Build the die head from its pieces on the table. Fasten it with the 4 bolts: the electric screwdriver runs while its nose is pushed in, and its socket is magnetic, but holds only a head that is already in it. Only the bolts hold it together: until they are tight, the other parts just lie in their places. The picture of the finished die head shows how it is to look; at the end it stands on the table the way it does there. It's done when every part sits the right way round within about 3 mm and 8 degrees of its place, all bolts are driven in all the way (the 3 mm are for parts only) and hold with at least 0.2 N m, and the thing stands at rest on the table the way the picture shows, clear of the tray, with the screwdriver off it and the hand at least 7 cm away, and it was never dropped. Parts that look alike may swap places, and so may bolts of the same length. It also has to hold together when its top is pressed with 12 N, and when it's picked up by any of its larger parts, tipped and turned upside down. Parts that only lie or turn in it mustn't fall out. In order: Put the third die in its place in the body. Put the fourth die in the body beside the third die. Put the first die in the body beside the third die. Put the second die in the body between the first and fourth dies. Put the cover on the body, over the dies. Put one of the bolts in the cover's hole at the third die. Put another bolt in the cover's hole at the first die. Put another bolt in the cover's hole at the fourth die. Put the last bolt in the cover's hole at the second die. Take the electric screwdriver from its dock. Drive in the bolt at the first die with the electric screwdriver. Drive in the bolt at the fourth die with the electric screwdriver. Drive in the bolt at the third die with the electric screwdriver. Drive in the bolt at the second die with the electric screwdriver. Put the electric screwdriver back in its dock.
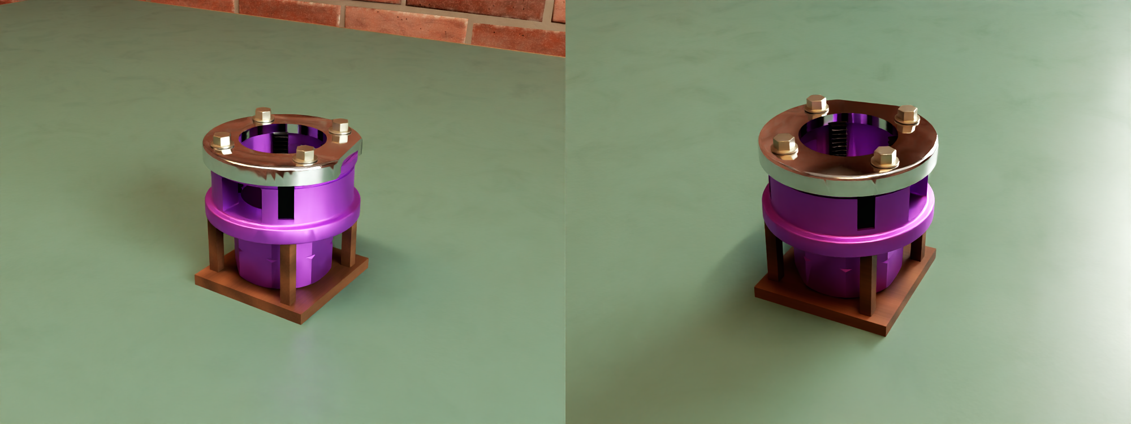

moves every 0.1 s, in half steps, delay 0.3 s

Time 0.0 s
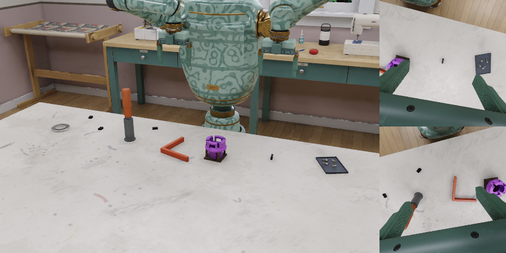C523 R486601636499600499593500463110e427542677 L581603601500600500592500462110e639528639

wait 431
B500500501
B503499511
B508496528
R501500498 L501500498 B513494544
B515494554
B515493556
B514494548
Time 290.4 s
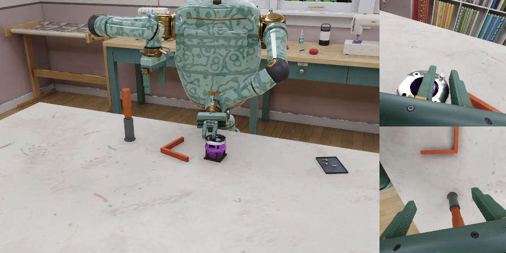C523 R468619616498600501457500410096e410565659 L518653579485520403401503516025e584602614

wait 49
L501498503
L501490507
L503480510500500500504
L513476510504500502500
L526476506509498504500
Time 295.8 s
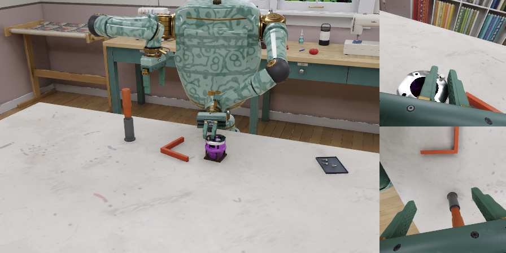C523 R468619616498600501457500410096e410565659 L518653579485520403401503516019e584602614

L548482498518496509500
L568492491527494513500e573456486
L578502489531494515500
L581512488533492514503
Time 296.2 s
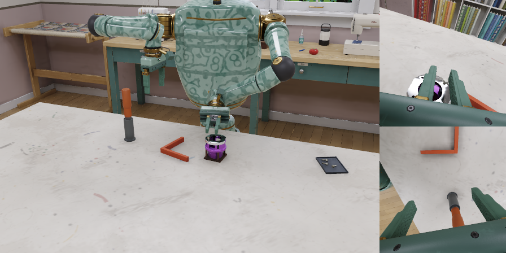C523 R468619616498600501457500410096e410565659 L524648580485527405401498515023e592598612

L584516485533490514500
L586518485533488514500e583450514
L586520485534488512500
L583520487534488512503
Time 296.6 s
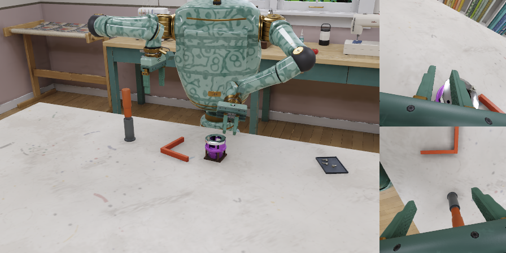C523 R468619616498600501457500410096e410565658 L542650577486547413401484507026e611588612

L585520487535486510500e584480537
L585518487535486510500
L586520485535484510500
L584518485533484509500
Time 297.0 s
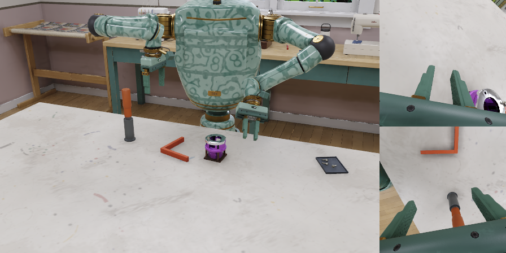C523 R468620616498600501457500410096e410565659 L560655574489567427403476492029e628581618

L586520485534482507500e548490537
L586520485532482507504
L585520487533482505500
L584518485533482503500e517496516
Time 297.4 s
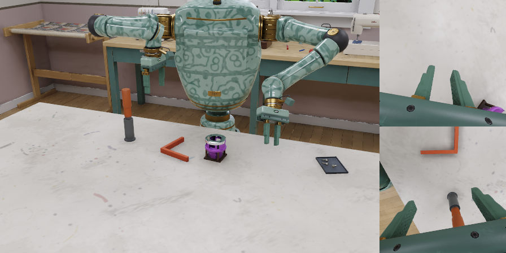C523 R468619616498600501457500410096e410565659 L579659571492583445407473474029e641577626

L584518485533480503497
L587520488532480502500
L587518488532480500500
L583520488533480498500
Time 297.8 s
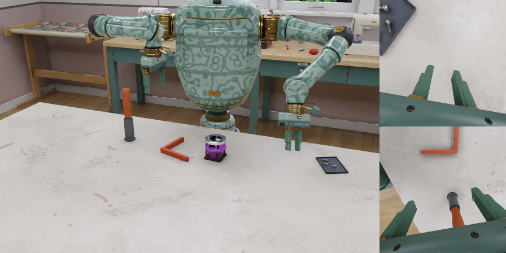C523 R468619616498600501457500410096e410565659 L598664567495594466413479455030e645576630

L578520489531480498500
L574518489527480498500
L555512492520486498500
L534506497514490497500
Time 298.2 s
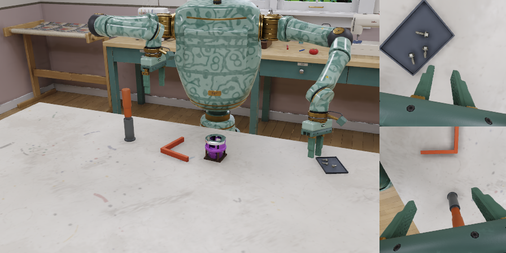C523 R468619616498600501457500410096e410565659 L614668565498599486420490440030e644577629

L516502498
hold
hold
hold
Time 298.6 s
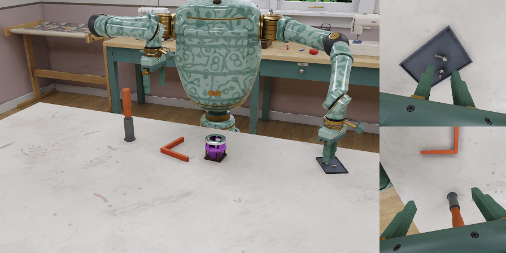C523 R468619616498600501457500410096e410565659 L625671563500600500427500432030e640581625

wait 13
L500498500500500500496
L499502502
L499506502500500500496
L499508502
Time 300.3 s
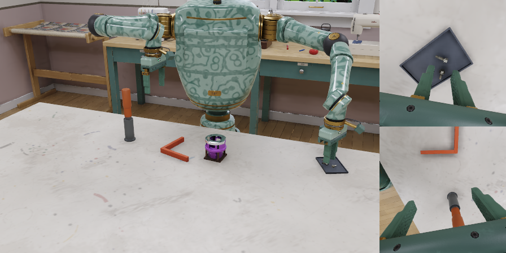C523 R468619616498600501457500410096e410565659 L625671563501600500427500432030e639581625

L499508502
L499508502
L499508502
L499508502
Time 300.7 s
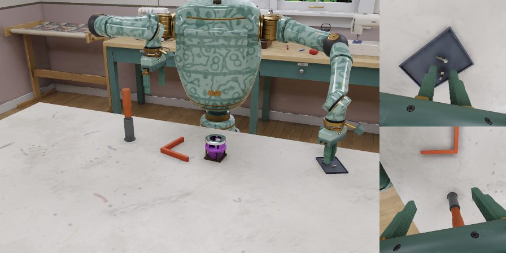C523 R468619616498600501457500410096e410565659 L625672563501600500427501432022e639582625

L500508500500500500503
L500506500
hold
L499502502500500500495
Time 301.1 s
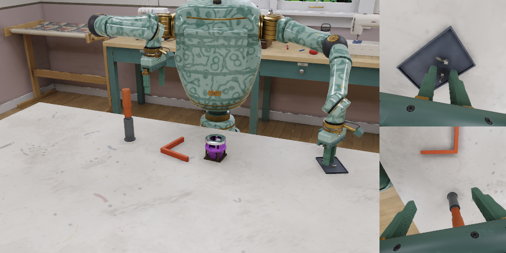C523 R468619616498600501457500410096e410565659 L624674563501600500427501432022e638583625

hold
L502500501
L500498500
hold
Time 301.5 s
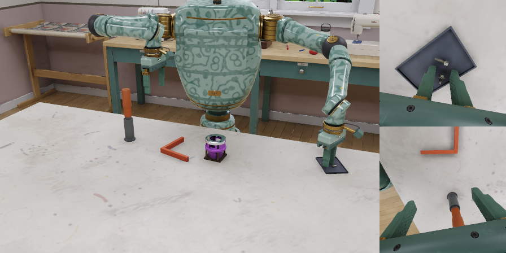C523 R468619616498600501457500410096e410565659 L624675563500600500427500432024e638584625

hold
hold
hold
L499500502500500500480
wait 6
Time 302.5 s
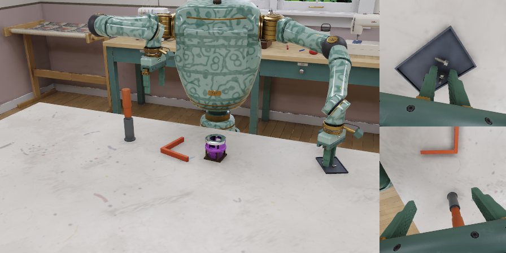C523 R468619616498600501457500410096e410565659 L624675563501600500427501432020e638584624

hold
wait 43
L497492501498502499500
L490474503497504501500
L469464507493508501500
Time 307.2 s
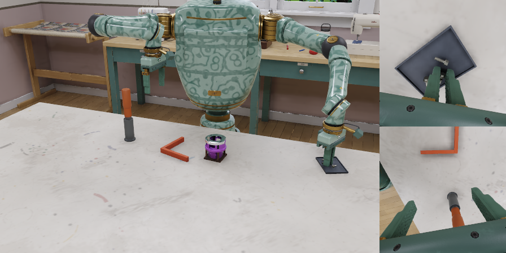C523 R468619616498600501457500410096e410565659 L624675563501600500427501432011e638584624

L438468514484516502500
L413472518480522502500
L402472523478524502500
L398472523476524501500e500478500
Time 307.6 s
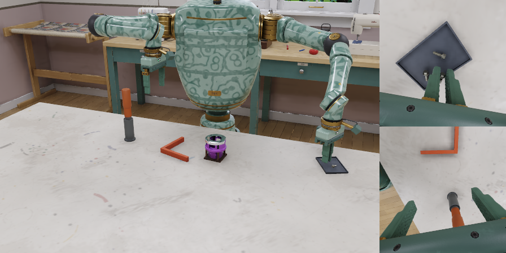C523 R468619616498600501457500410096e410565659 L619670564500600496423497436011e642579627

L400474522476526501500
L400476522475526498500
L400478524476524496500
L400476522476524496500
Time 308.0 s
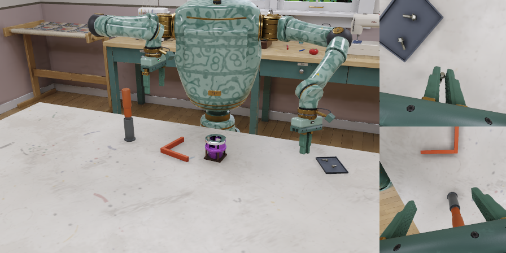C523 R468619616498600501457500410096e410564659 L598664569497598478413487452011e642575627

L400474522474524496500
L400474524474524494500e452498465
L400474524475524492500
L400474522473522491500
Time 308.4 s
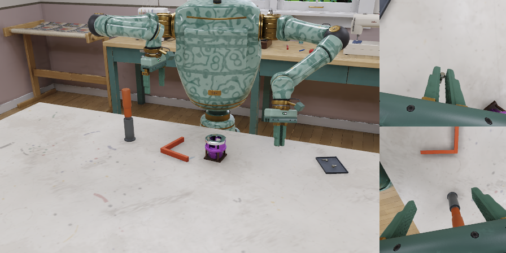C523 R468620616498600501457500410096e410565659 L576659573494592461405483472011e636575622

L398474521473522491500
L398474523474522489500
L400474524474520489500
L403476521475518488500
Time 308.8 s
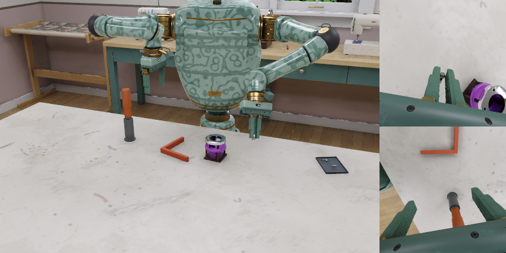C523 R468619615498600501457500410096e410565658 L557654578492584447402484490011e625575616

L407480520475518488500
L423488518479514489500e412504492
L454502512487508495500
L481510505494504498500
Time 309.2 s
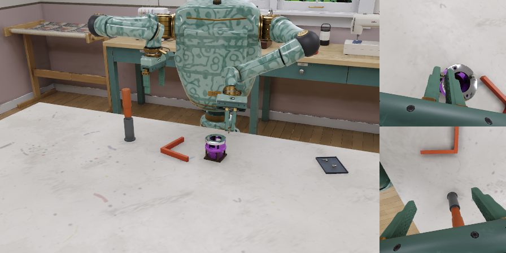C523 R468619616498600501457500410096e410565658 L534648582489573433401493508011e605576609

L495510502
hold
hold
hold
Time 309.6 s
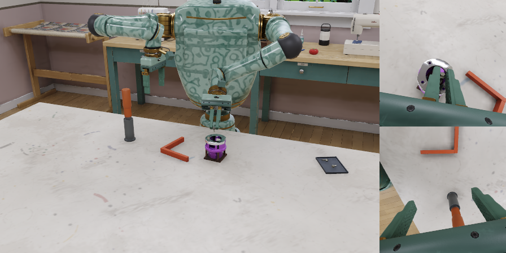C523 R468620616498600501457500410096e410565659 L523648585488566426401500516011e592578609

L502498501
hold
hold
hold
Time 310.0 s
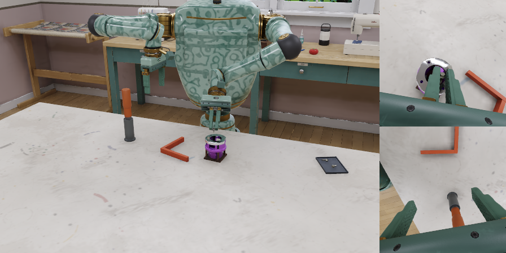C523 R468619616498600501457500410096e410565659 L523649585488566426401500516011e591578609

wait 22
L498502504
L496506505
L496508505
L495506507
L493506506
L493508506
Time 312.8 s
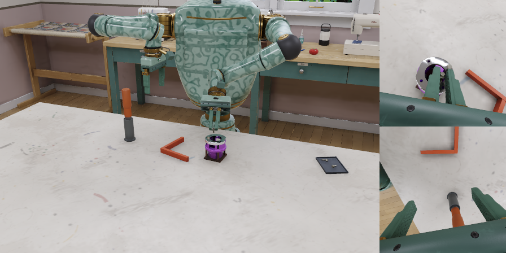C523 R468619616498600501457500410096e410565659 L522650586488566426401500516011e590579609

L495508507
L495506507
hold
hold
